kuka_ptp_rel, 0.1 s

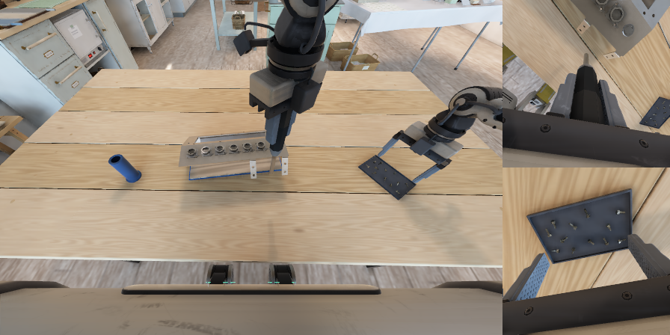R joints 75 72 -91 81 -85 77 -115, 417 -454 64, -7 11 -99, -85 -53 0, 104. L joints 118 4 -104 95 -63 78 122, 360 -54 252, 0 1 -100, 61 -79 -1, 28. Torso joints 386. Base. Head 0 55. Camera 112 0 488, 57 0 -82, 0 -100 0

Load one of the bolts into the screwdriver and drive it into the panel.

L: PTP_REL {A1 -1.04, A2 -3.24, A3 -0.31, A4 -2.54, A5 -0.38, A6 -0.62, A7 0.66}
L: GRIP(0.3)
